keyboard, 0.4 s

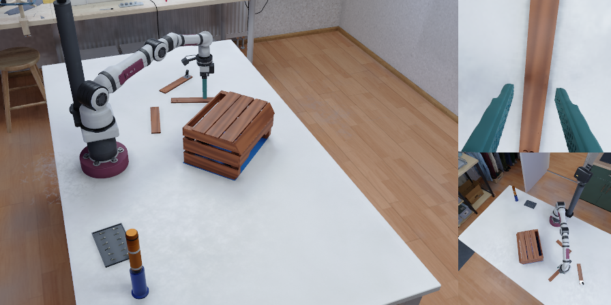R -86 1102 1859, 0 100 -3, -6 3 100, 48. Camera 1144, 1 61 79, 100 -2 0

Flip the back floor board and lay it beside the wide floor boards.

> a1 f20 w1 i1
